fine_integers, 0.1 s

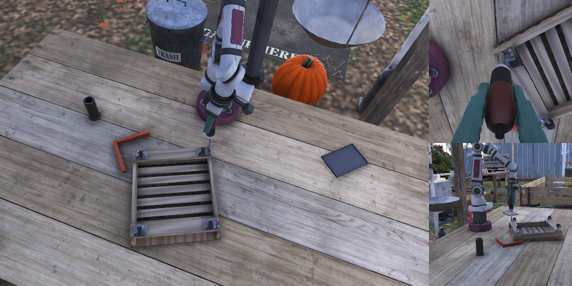R 233 40 199, -3 -17 -99, 99 -15 0, 30. Camera 806 200 986, -54 -13 -83, -33 94 7
23272,3969,19886,22971,19723,-1967,2971

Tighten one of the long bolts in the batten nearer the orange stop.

23182,3938,19592,22953,19704,-2049,0
